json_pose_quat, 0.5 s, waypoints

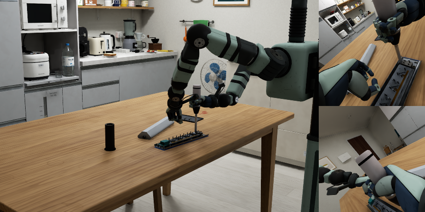R 429 187 931, -31 95 2, 95 31 3, 0, tips 12 42 99, 18 42 102, 4 30 97, -10 36 99. L 461 254 837, -13 -28 -95, -90 43 0, 2, tips 14 -29 90, 15 -50 91, 6 -37 62, -9 -34 55. Base. Camera -592 1675 1326, 62 -75 -23, -77 -64 1
{"right": {"position": [0.429, 0.187, 0.931], "rotation": [0.573, -0.402, -0.571, -0.428], "gripper": 0.000, "thumb": [0.012, 0.042, 0.099], "index": [0.018, 0.042, 0.102], "middle": [0.004, 0.030, 0.097], "ring": [-0.010, 0.036, 0.099]}, "left": {"position": [0.461, 0.254, 0.837], "rotation": [0.133, 0.526, -0.836, 0.084], "gripper": 0.002, "thumb": [0.014, -0.029, 0.090], "index": [0.015, -0.050, 0.091], "middle": [0.006, -0.037, 0.062], "ring": [-0.009, -0.034, 0.055]}, "base": [0.000, 0.000, 0.000]}

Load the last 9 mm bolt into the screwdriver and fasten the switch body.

{"right": {"position": [0.429, 0.186, 0.927], "rotation": [0.574, -0.403, -0.571, -0.428], "thumb": [0.023, 0.064, 0.086], "index": [0.016, 0.020, 0.087], "middle": [0.004, 0.028, 0.095], "ring": [-0.009, 0.035, 0.098]}, "left": {"rotation": [0.134, 0.525, -0.836, 0.084]}}
